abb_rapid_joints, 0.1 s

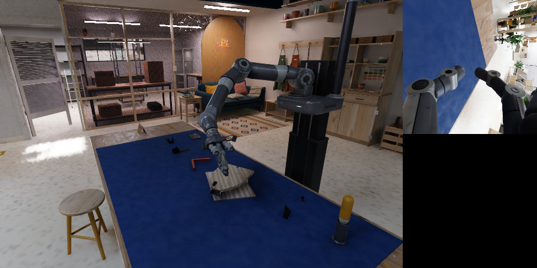R joints 24 76 40 72 18 46 -112, 773 218 241, 19 82 -54, 35 46 82, 17, tips 0 -21 176, 30 125 157, 0 19 178, -30 125 157. Torso joints 930. Base. Camera 1268 894 690, -46 -82 -33, -87 50 -2
MoveAbsJ [24.0,76.3,40.4,71.5,17.6,45.9,-111.6], vmax, fine, tool0;
g_MoveTo 16.7;
Set_thumb [0.0,-21.1,175.7];
Set_index [30.3,124.7,156.9];
Set_middle [0.0,18.9,178.1];
Set_ring [-30.3,124.7,156.9];
Set_torso [930.4];
Set_base [0.0,0.0,0.0];

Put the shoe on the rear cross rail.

MoveAbsJ [21.0,77.0,39.1,71.8,13.2,47.2,-114.5], vmax, fine, tool0;
g_MoveTo 17.2;
Set_thumb [0.0,-21.2,176.2];
Set_index [30.3,125.0,156.7];
Set_middle [0.0,19.6,178.5];
Set_ring [-30.3,125.0,156.7];
Set_base [0.2,0.0,0.0];
